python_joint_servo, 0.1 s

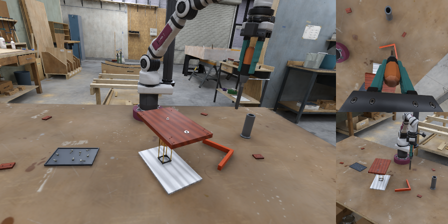R joints -40 35 49 -41 119 63, 363 297 335, 0 -2 -100, 89 45 -1, 29. Camera 910 -54 407, -91 16 -38, 15 99 7
arm.servo_j([-0.694, 0.607, 0.861, -0.718, 2.076, 1.091])
arm.gripper.move(0.029)

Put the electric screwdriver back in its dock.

arm.servo_j([-0.804, 0.666, 0.783, -0.721, 2.095, 1.186])
arm.gripper.move(0.000)
